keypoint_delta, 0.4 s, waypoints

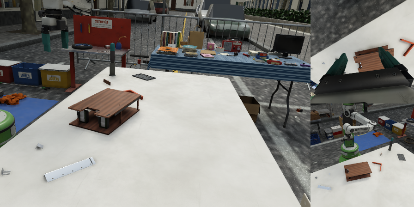R -416 205 1127, 1 100 0, 41 -1 91, 94. Base. Camera 1266, 2 36 93, 100 -7 0

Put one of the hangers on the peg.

R500500500 B529444522
